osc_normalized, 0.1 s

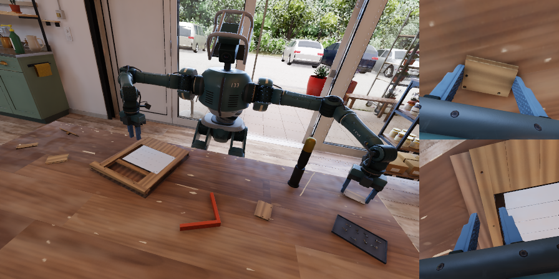R 400 -358 82, 0 0 -100, 21 98 0, 32. L 412 642 14, 0 0 -100, 45 89 0, 76. Base. Camera 1106 129 563, -85 -15 -51, -22 97 8

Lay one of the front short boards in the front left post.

[0.000, 0.000, 0.062, 0.000, 0.000, 0.000, 0.41, 0.000, 0.000, 0.063, 0.000, 0.000, 0.000, -0.26, 0.000, 0.000, 0.000]
